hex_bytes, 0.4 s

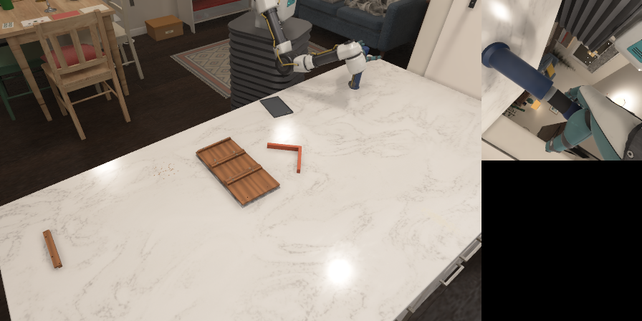R 588 672 1473, 87 9 48, -49 7 87, 89, tips 14 -5 124, 21 99 125, 4 99 125, -13 100 121, -27 100 105. Base. Camera 832, -1 67 74, 100 1 0

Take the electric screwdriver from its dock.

7F87FF86D80080080011D800800800800800800800800800800800800800800800800800800
